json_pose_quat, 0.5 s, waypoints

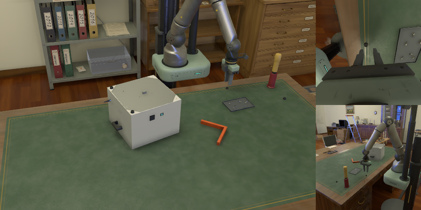R 335 220 57, 0 2 -100, 100 9 0, 28. Base. Camera 1849 -665 1065, -78 24 -57, 28 96 2
{"arm": {"position": [0.335, 0.220, 0.057], "rotation": [0.007, -0.676, -0.737, -0.005], "gripper": 0.028}, "base": [0.000, 0.000, 0.000]}

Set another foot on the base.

{"arm": {"position": [0.326, 0.226, 0.015], "rotation": [0.003, -0.676, -0.737, 0.001]}}
